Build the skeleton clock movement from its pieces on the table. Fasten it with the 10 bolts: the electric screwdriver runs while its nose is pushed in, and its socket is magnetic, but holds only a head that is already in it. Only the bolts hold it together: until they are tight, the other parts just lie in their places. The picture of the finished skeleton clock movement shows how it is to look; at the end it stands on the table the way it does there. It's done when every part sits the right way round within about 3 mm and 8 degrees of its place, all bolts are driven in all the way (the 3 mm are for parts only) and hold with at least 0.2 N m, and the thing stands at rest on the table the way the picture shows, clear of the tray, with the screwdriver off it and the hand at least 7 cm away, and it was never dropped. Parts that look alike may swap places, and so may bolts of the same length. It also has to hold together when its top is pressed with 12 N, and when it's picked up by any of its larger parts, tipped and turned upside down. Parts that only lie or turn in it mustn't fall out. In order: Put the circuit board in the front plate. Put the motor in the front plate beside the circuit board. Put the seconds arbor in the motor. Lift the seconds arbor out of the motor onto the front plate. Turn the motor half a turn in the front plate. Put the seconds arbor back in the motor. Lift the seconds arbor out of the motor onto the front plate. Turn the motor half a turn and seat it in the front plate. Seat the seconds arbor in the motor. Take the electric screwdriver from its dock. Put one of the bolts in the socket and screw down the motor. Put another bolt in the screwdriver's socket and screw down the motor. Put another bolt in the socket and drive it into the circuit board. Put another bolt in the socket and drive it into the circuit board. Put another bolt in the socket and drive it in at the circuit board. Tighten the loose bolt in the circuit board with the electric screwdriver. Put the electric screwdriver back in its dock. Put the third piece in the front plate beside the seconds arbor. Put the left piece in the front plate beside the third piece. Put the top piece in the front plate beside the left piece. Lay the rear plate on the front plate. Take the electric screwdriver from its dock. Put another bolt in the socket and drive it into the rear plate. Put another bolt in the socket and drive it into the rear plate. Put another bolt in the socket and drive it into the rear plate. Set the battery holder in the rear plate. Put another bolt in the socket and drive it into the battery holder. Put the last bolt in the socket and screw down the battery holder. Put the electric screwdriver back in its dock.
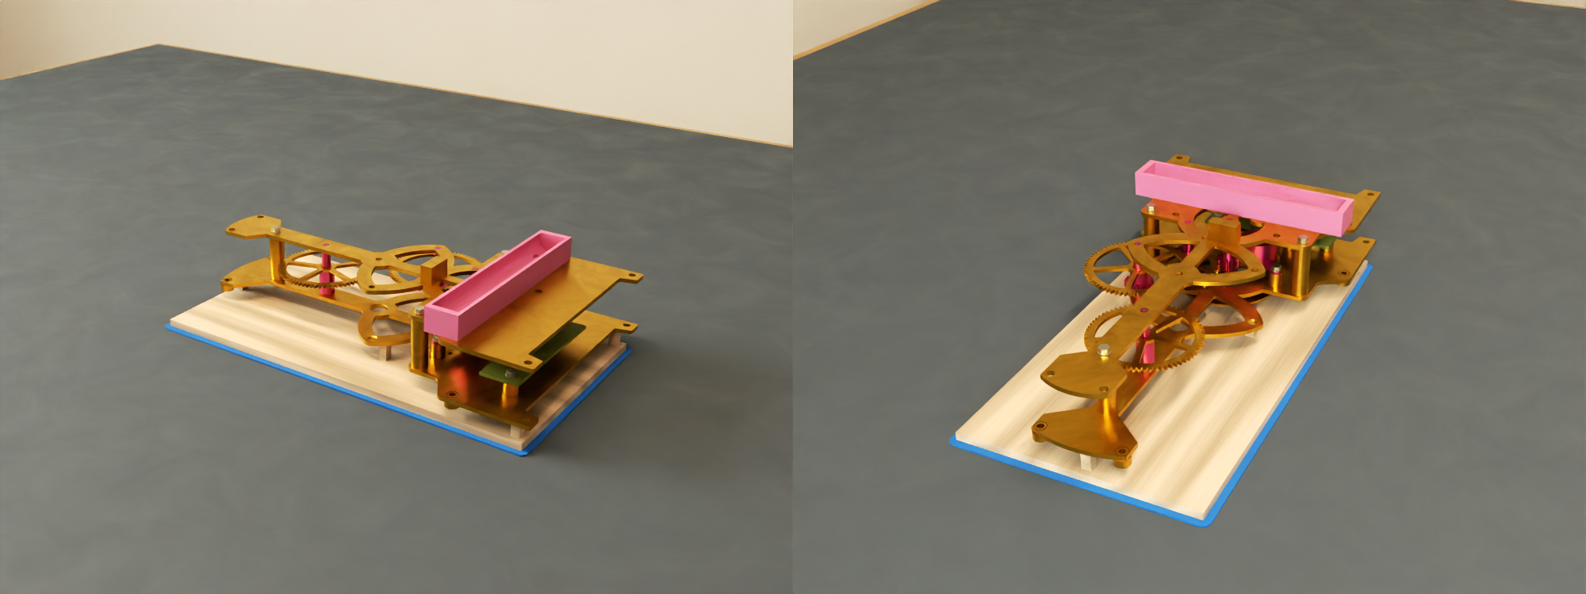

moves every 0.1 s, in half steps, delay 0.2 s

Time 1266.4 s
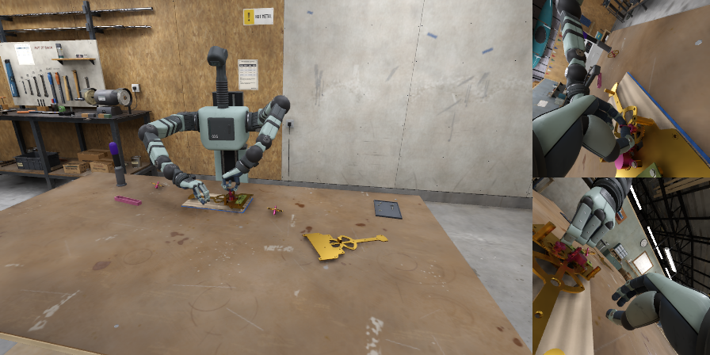C519 R438619515546583468565444449014t513526604i520553605m505553605r491534555e359566593 L460619537492598483599506486000t515469590i516455592m506463555r491465548e516532591

L499500504490500496500
L499500504491500497500t501496498
L497498503491500497500
hold
L500498503496500499500
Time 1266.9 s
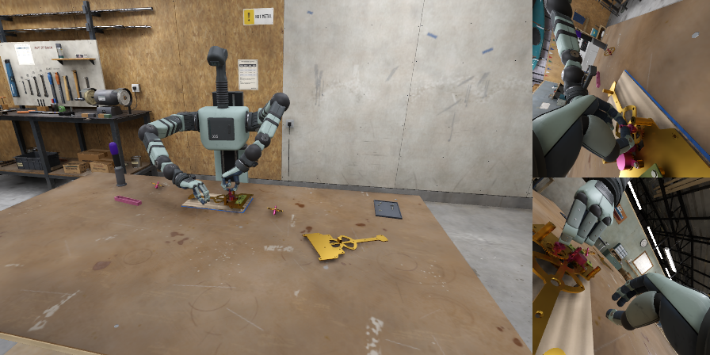C519 R438619515546583468565444449014t513526604i520553605m505553605r491534555e359566593 L460619538494597474599502486000t515469590i516455592m506463555r491465548e516529592

hold
hold
hold
hold
hold
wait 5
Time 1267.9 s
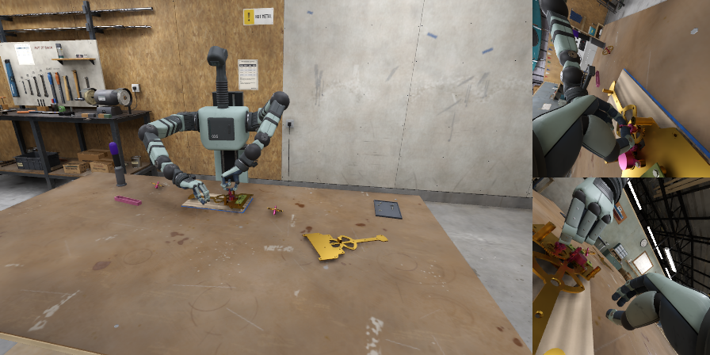C519 R438619515546583468565444449014t513526604i520553605m505553605r491534555e359566593 L460619537495596472599501486000t515469590i516455592m506463555r491465548e515529593

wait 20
Lt500496498
hold
hold
hold
hold
hold
hold
hold
hold
L501500501
L501502501
L500502503
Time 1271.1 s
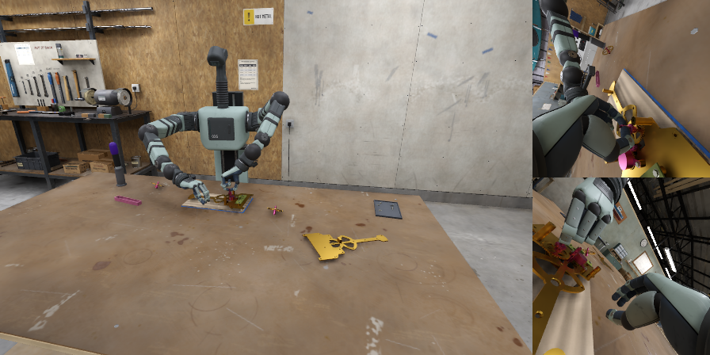C519 R438619515546583468565444449014t513526604i520553605m505553605r491534555e359566593 L460619537495596472599501486000t515469590i516455592m506463555r491465548e515529593

L500500503
hold
hold
hold
hold
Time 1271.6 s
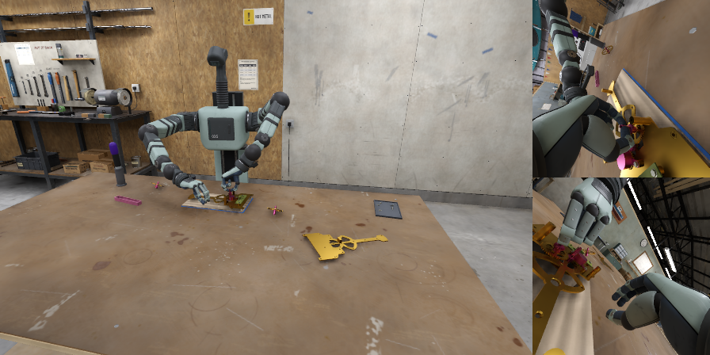C519 R438619515546583468565444449014t513526604i520553605m505553605r491534555e359566593 L460619538495596472599501486000t515469590i516455592m506463555r491465548e516529592

hold
hold
hold
hold
hold
Lt501496498
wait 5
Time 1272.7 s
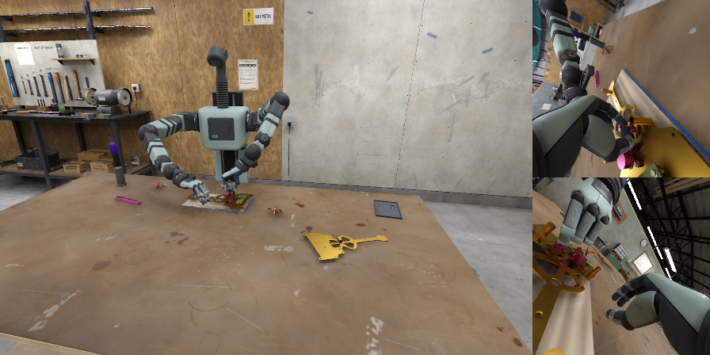C519 R438619515546583468565444449014t513526604i520553605m505553605r491534555e359566593 L460619538495596472599501486000t515469590i516455592m506463555r491465548e516529592

hold
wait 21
L500500503501500499500
hold
L500498500501500499500
L500498500504500499500
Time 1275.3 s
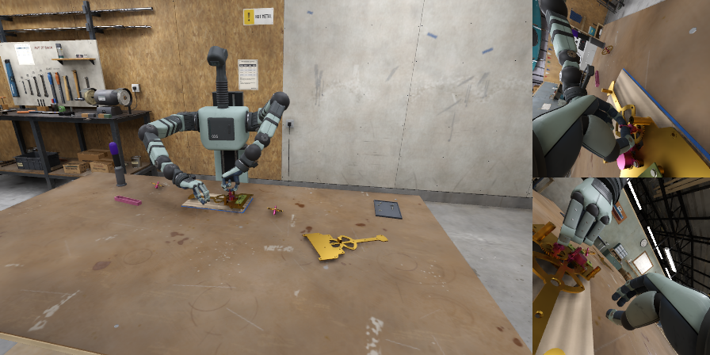C519 R438619515546583468565444449014t513526604i520553605m505553605r491534555e359566593 L460620538496596472599500486000t515469590i516455592m506463555r491465548e515529592

L499500501
L499500501503500500500
L499498501503500500500
L499498501503500500500
L499498501504500501500
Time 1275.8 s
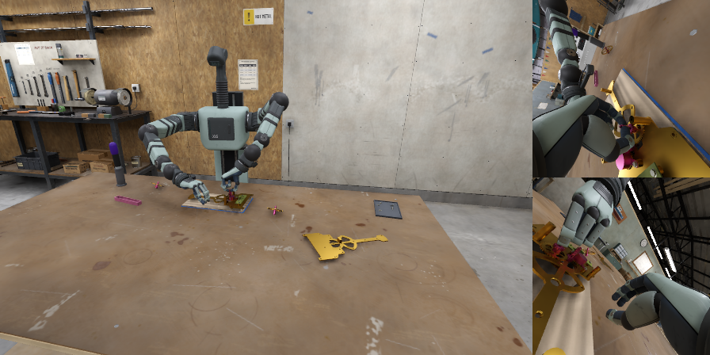C519 R438619515546583468565444449014t513526604i520553605m505553605r491534555e359566593 L460620537496597475599500486000t515469590i516455592m506463555r491465548e514530592

L501498501504500501500
L501498501504500501500
hold
L499500501503500500500t500496498
L499500501504500501500
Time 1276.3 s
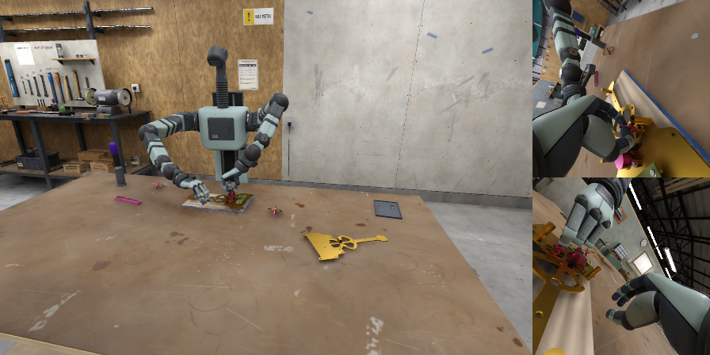C519 R438619515546583468565444449014t513526604i520553605m505553605r491534555e359566593 L460620537496598479599501486000t515469590i516455592m506463555r491465548e515531591

L500500500
hold
hold
hold
hold
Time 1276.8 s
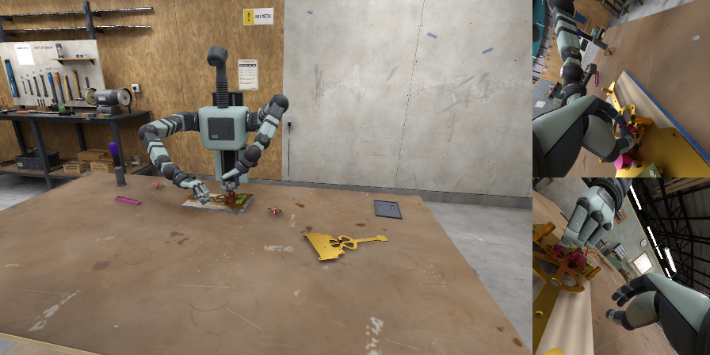C519 R438619515546583468565444449014t513526604i520553605m505553605r491534555e359566593 L460620537495598481599502486000t515469590i516455592m506463555r491465548e514532591

hold
hold
hold
hold
hold
hold
hold
hold
hold
hold
hold
hold
hold
hold
Lt501496498
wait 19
L500498503501500501500
hold
L500498503504500501500
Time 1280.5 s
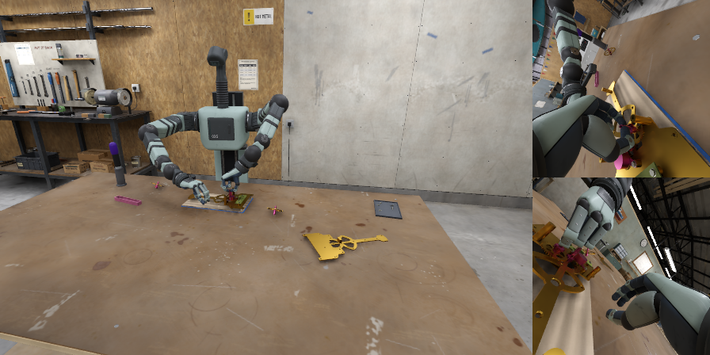C519 R438619515546583468565444449014t513526604i520553605m505553605r491534555e359566593 L460620537494598482599503486000t515469590i516455592m506463555r491465548e515532591

L501498501504500501500
L500498500504500501500
L500498500503500503500
L501498501503500503500
L501498501504500501500
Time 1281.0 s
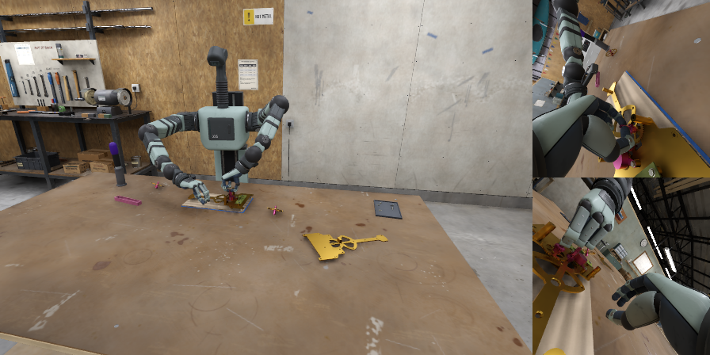C519 R438619515546583468565444449014t513526604i520553605m505553605r491534555e359566593 L460620537493599485599505486000t515469590i516455592m506463555r491465548e515533590

hold
L499498501501500501500
hold
hold
hold
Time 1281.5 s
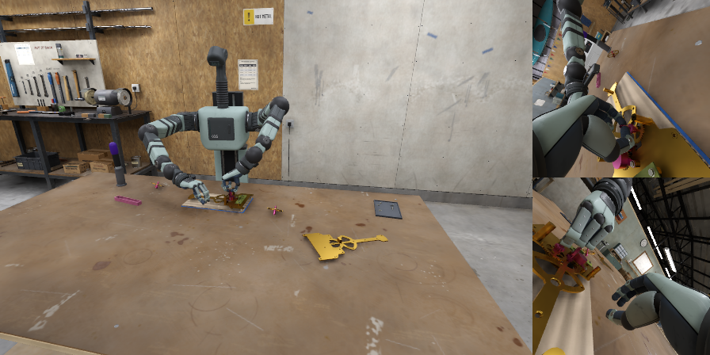C519 R438619515546583468565444449014t513526604i520553605m505553605r491534555e359566593 L460620537492599487599506486000t515469590i516455592m506463555r491465548e515534590

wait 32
Lt500497499
Lt500499499i500501499
Lt500501500i500499500
hold
Lt500501500i500499500
Lt500501500i500499500
Lt500503500i500497500
Lt500504500i500496500
Lt500503500i499495500m500500502r500501502
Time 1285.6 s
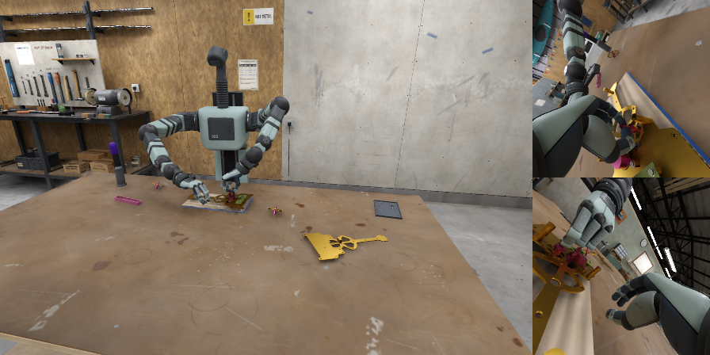C519 R438619515546583468565444449014t513526604i520553605m505553605r491534555e359566593 L460620537492599487599506486001t515472590i516452592m506463555r491465548e515534590

Lt500501500m500500505r500501504
Lt500499500m500500505r500501505
Lm500500505r500501504
Lr500500503
hold
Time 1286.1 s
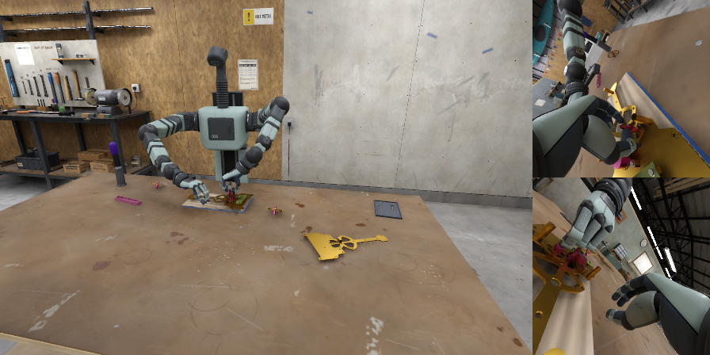C519 R438619515546583468565444449014t513526604i520553605m505553605r491534555e359566593 L460620537492599487599506486006t515474590i515447592m506463560r491466553e515534590

Lm500500501
hold
L500494503
L500484503
L500470503
L499454501
L499448501
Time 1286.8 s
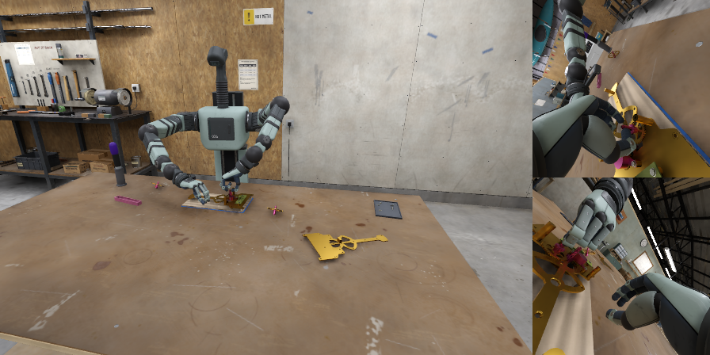C519 R438619515546583468565444449014t513526604i520553605m505553605r491534555e359566593 L460617537492599487599506486005t515473590i515447592m506464562r491466555e516532591

L499454499
L499470499
L499486501
hold
hold
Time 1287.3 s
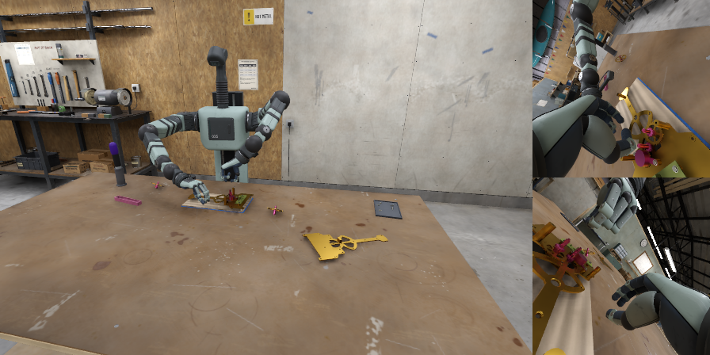C519 R438619515546583468565444449014t513526604i520553605m505553605r491534555e359566593 L460607536492599487599506486005t515473590i515447592m506464562r491466555e516528593

hold
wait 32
R490496510501500501500
R476496522503500506500
R460490536506500508500
R444484549506498511500
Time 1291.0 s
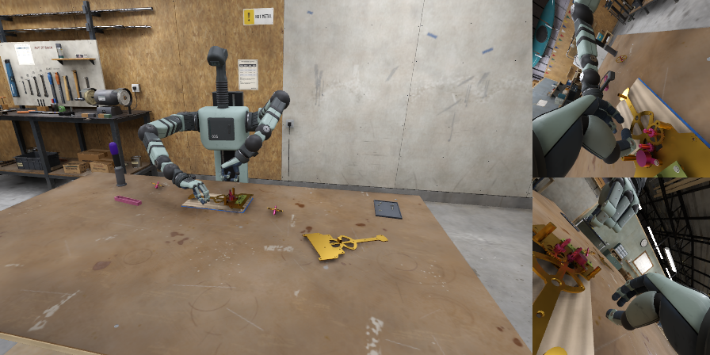C519 R436619517544584469566446448014t513526604i520553605m505553605r491534555e356564594 L460607536492599487599506486005t515473590i515447592m506464562r491466555e516528593

R435480556507498513500
R432478562509498514500
R433476564510498515500
R433478564510498515500e446462548
R432482562512498514500 Le503508497
